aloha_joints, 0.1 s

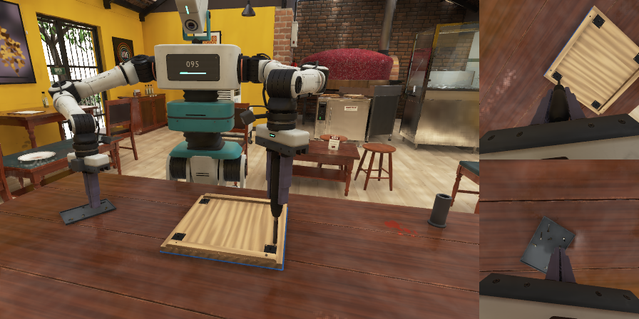R joints 62 51 -83 99 -112 76 -114, 459 -257 35, 5 1 -100, 29 96 2, 2. L joints 82 39 -82 63 -97 89 -27, 585 321 161, 0 0 -100, -77 -64 0, 30. Torso joints 393. Base. Camera 1165 294 440, -94 -11 -31, -11 99 1
[1.430, 0.687, -1.437, 1.102, -1.690, 1.562, -0.466, 0.23, 1.083, 0.881, -1.443, 1.720, -1.950, 1.325, -1.986, 0.01, 0.393, 0.000, 0.000, 0.000]

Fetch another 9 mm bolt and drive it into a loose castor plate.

[1.432, 0.684, -1.436, 1.101, -1.690, 1.563, -0.465, 0.01, 1.085, 0.870, -1.386, 1.705, -1.833, 1.321, -1.949, 0.00, 0.393, 0.000, 0.000, 0.000]
